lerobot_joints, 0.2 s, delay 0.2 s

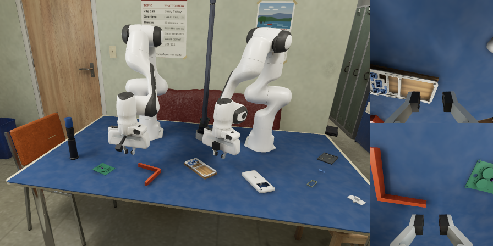R joints 23 7 -16 148 5 25 7, 499 -309 119, -1 0 -100, -6 -100 0, 21. L joints 8 7 26 156 -10 17 14, 381 120 90, 0 -1 -100, 50 87 -1, 30. Camera 1489 128 681, -92 -16 -36, -18 98 2
{"right_j1.pos": 23.4, "right_j2.pos": 6.8, "right_j3.pos": -16.2, "right_j4.pos": 148.3, "right_j5.pos": 4.6, "right_j6.pos": 25.4, "right_j7.pos": 7.1, "right_grip.pos": 26, "left_j1.pos": 8.1, "left_j2.pos": 7.4, "left_j3.pos": 26.4, "left_j4.pos": 155.9, "left_j5.pos": -10.5, "left_j6.pos": 17.4, "left_j7.pos": 14.4, "left_grip.pos": 37}

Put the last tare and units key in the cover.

{"right_j1.pos": 23.4, "right_j2.pos": 6.8, "right_j3.pos": -16.2, "right_j4.pos": 148.3, "right_j5.pos": 4.5, "right_j6.pos": 25.4, "right_j7.pos": 7.2, "right_grip.pos": 26, "left_j1.pos": 0.3, "left_j2.pos": 5.2, "left_j3.pos": 21.2, "left_j4.pos": 158.6, "left_j5.pos": -6.3, "left_j6.pos": 17.0, "left_j7.pos": 6.6, "left_grip.pos": 37}
